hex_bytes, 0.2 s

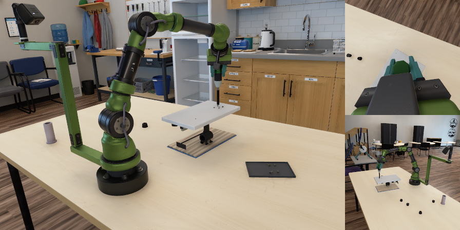R 185 212 1163, 5 79 61, 100 0 -8, 36. Camera 1258, -2 32 95, 100 6 0

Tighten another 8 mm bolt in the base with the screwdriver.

7E9806818800800800B90
